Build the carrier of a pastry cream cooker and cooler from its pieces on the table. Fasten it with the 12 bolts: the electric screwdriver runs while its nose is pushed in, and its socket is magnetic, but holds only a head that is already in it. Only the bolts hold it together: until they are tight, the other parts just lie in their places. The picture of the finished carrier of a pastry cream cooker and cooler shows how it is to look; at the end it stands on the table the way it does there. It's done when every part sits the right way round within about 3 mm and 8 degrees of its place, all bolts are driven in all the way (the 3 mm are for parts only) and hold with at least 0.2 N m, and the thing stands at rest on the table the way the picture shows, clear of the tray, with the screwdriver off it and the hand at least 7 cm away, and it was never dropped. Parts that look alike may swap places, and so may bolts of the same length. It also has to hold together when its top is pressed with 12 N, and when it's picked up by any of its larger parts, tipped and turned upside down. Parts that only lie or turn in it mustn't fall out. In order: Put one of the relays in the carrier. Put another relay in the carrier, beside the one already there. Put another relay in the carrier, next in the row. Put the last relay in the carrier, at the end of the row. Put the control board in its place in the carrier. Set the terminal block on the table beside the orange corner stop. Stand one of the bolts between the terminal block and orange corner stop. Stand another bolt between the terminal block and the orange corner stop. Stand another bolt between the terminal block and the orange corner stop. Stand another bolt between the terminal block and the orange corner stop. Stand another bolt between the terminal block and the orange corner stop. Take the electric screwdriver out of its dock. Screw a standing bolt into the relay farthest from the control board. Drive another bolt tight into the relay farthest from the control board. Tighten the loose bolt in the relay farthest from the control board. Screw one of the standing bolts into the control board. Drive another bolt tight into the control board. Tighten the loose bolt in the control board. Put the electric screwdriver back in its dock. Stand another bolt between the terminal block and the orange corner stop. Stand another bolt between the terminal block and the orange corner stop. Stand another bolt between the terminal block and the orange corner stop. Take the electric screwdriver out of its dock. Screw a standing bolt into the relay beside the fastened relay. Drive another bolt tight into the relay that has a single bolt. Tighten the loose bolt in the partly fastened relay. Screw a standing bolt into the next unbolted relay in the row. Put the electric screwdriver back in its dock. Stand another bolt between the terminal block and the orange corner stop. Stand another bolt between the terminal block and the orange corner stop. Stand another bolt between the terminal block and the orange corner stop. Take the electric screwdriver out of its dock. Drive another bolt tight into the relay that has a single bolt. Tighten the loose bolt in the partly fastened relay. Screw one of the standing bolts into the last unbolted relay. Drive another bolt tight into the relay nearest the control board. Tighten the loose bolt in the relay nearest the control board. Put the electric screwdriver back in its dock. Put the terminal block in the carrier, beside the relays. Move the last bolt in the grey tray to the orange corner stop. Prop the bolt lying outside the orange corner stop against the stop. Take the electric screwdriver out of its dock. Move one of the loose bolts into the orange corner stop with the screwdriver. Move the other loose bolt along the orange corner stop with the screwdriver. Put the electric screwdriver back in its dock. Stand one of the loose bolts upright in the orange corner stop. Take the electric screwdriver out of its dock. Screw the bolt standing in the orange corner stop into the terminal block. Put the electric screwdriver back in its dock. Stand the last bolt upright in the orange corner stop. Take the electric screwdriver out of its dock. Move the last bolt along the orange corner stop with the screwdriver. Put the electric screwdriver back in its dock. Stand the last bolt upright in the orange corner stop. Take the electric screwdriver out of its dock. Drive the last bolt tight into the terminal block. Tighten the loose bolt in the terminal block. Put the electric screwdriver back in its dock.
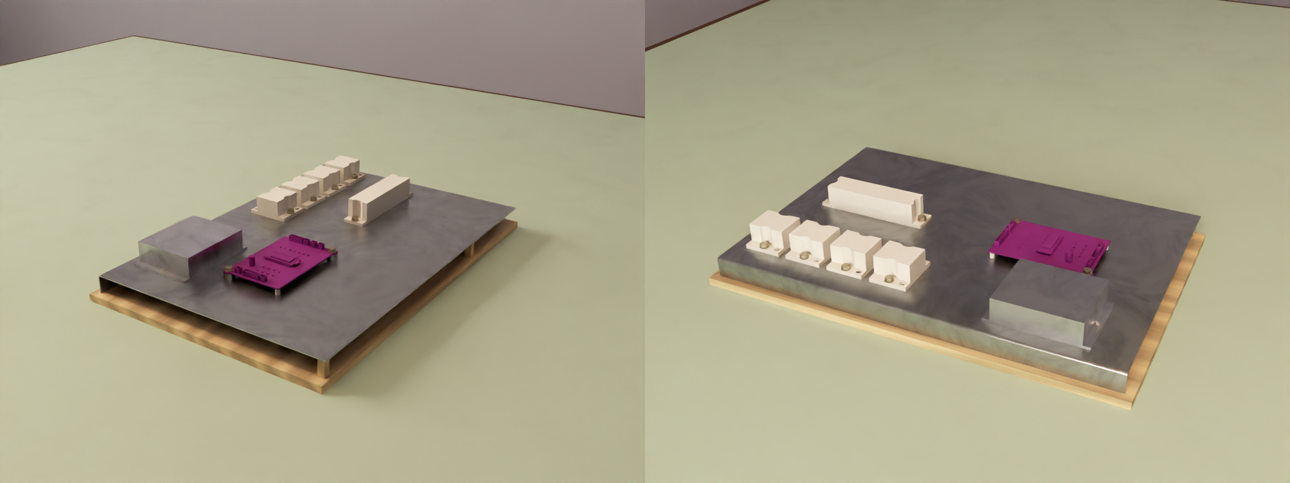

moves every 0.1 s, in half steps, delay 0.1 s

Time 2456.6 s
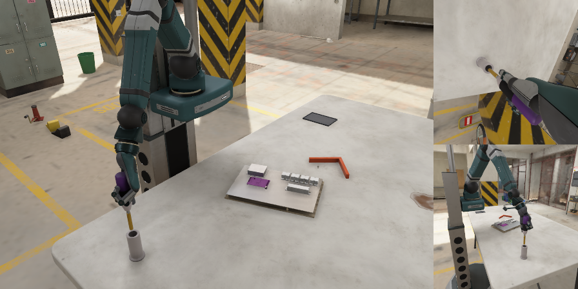C527 R423639448428552454569562463000t572592579i522551586m505544573e455520531

R506508498501500497500
R504508499
R504508499
R504510499
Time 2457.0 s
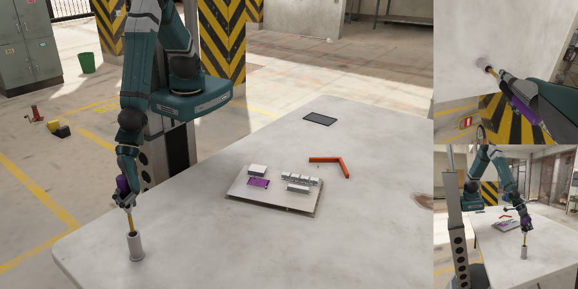C527 R423641448428553454569562463000t572592579i522551586m505544573e455521530

R504510499
R504510499
R504510499
R502508499
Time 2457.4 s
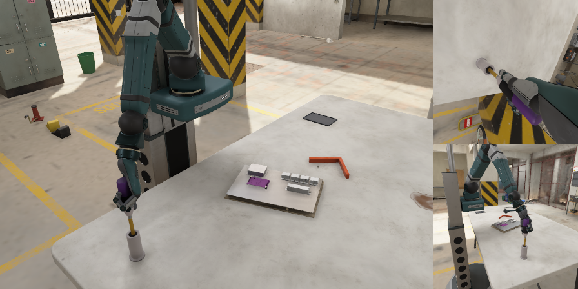C527 R424644448428553454569562463000t572592579i522551586m505544573e454523528

R502506499
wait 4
R503498501
hold
hold
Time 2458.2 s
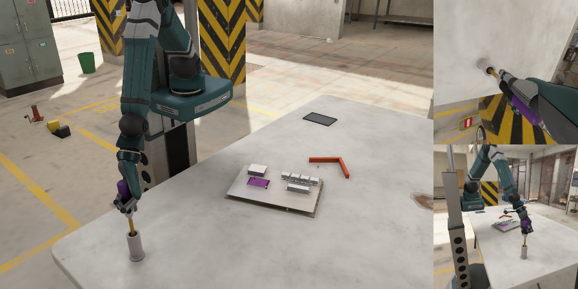C527 R424644448428553454569562463000t572592579i522551586m505544573e454524527

R503506501
R503518501
R503528501
R502530499
R503532501
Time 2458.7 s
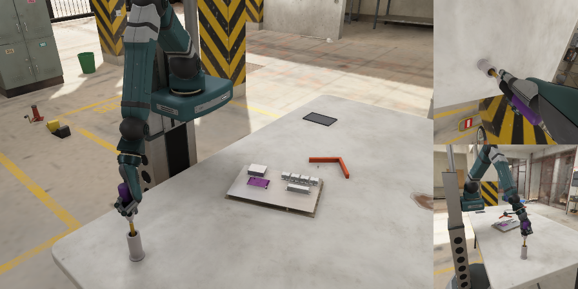C527 R424649448428553454569562463000t572592579i522551586m505544573e453527524

R504532499
R504532501
R504530501
R505522503
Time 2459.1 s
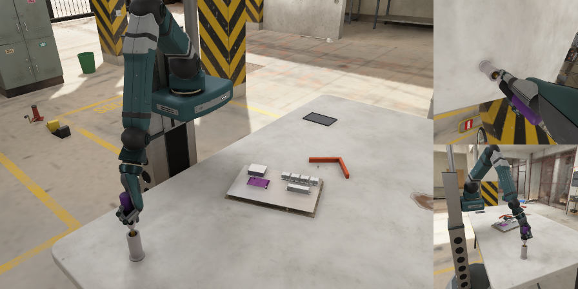C527 R424656448428553454569562463000t572592579i522551586m505544573e452531521

hold
R504500501
hold
hold
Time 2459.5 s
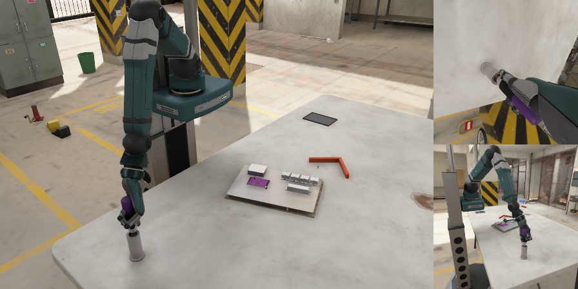C527 R424659448428553454569562463000t572592579i522551586m505544573e452533519

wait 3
R502502499
R502506499
R502508499
R504510499
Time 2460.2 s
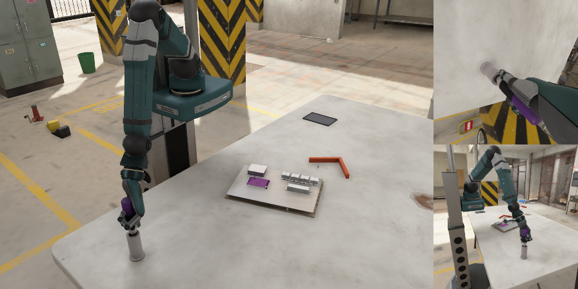C527 R424660448428553454569562463000t572592579i522551586m505544573e452533518

R504510499
R502510499
R502510499
R502510499
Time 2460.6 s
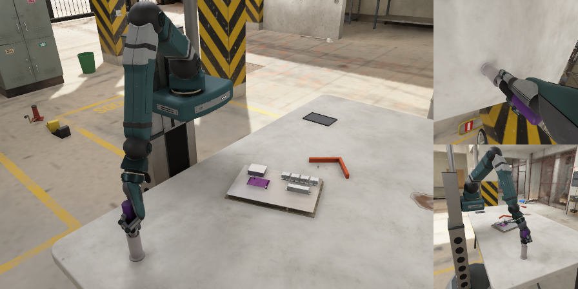C527 R424662448429553454569562463000t572592578i522551586m505544573e452535517

R503508501
R500500500i500498495
R501498502
hold
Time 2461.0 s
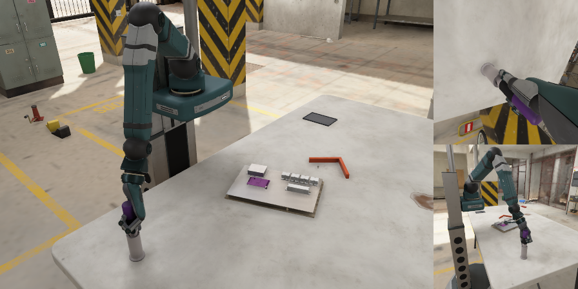C527 R424662447429553455570562464000t573592579i522550586m505543573e452535517

hold
hold
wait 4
R500502500i500498495m501502494
Rt500497504i500500504m501500497
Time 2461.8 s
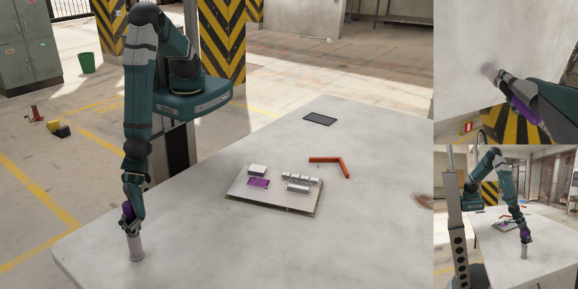C527 R424662448429553454569562464000t572592579i522550586m505543573e452535517

Rt510467520i499518523m500507516
Rt501430535i499549531m500536539
Rt472399536i499570519m499571538
Rt436401515i501558502m501574522
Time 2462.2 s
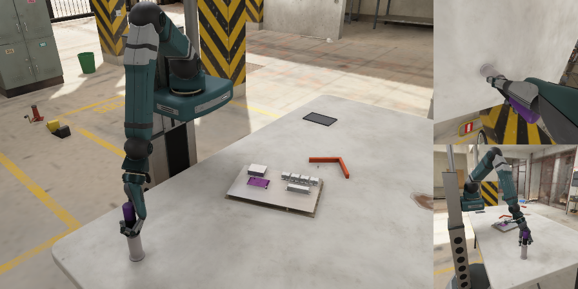C527 R424663447429553455570562464035t576533612i520593618m505572611e452535517

Rt442434498m499551501
Rt463467489i501516492m499521495
Rt486486490m499512494
Rt495493495
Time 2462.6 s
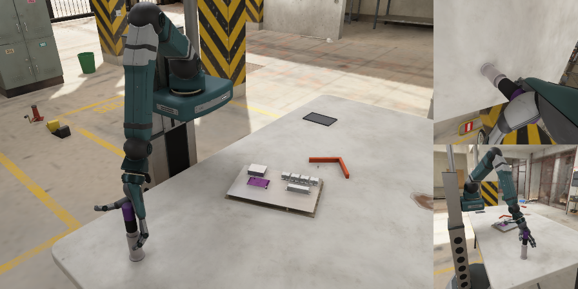C527 R424663448429553454569562464096t518467609i521628608m504624611e452535517

Rt499496497m500506497
hold
R505496503t503500498
R511490509t501500499
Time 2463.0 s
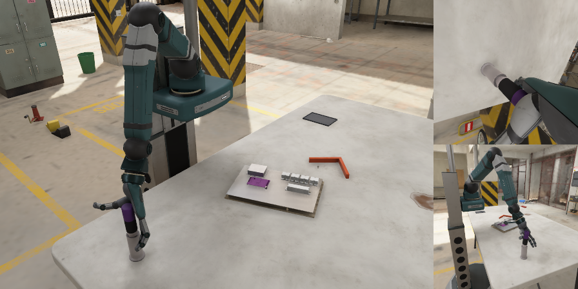C527 R424662448429553454569562464096t517463607i521630607m504630608e452535517

R516486512498498501500t498500499
R516486512498496501500
R521484512500496500500t498500500
R531478519502494499500
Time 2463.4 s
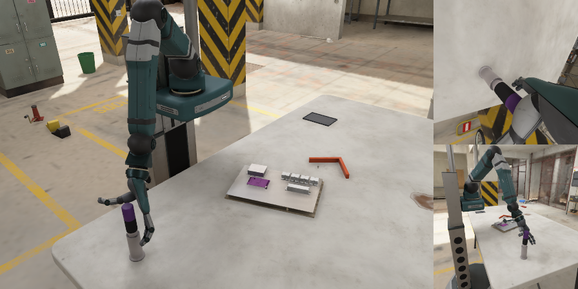C527 R428660450429553453570562464096t516464606i521630607m504630608e453533519

R542472526500492500500
R545468530500490500500
R545466530500490500500
R545466530500492500500
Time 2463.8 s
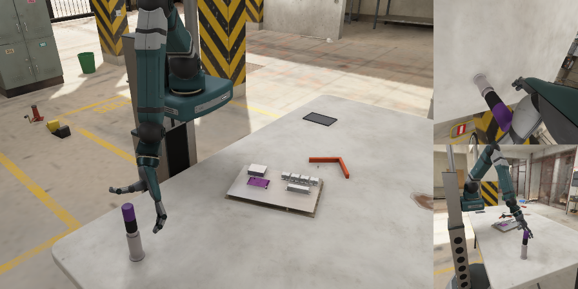C527 R437653456432553448572562469096t515464606i521630607m504630608e458526524

R542470527500492500500
R534476521500494500500
R523482514500496500500
hold
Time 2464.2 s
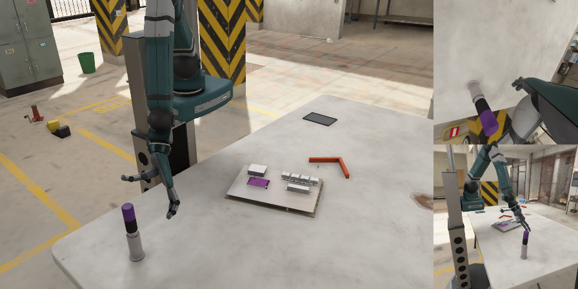C527 R445647461435553445574562473096t515464606i521630607m504630608e462520530

R503498501
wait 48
Rt500501501i499498502m500497501
Rt500506506i497493507m500480507
Rt500514512i495487512m500437499
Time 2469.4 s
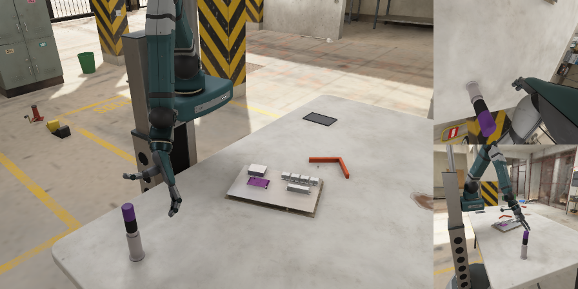C527 R446647461436553444574562473096t515464606i521630607m504630608e463519531

Rt500519514i495478515m501423478
Rt498517511m502437462
Rt501512506m502471468
Rt500506502
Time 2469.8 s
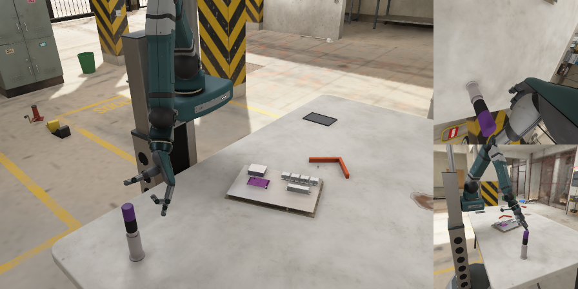C527 R446647461436553444574562473079t514484621i516607623m505548586e463519531

Rt501503501m501498494
Rm500499496
Rm500499497
hold
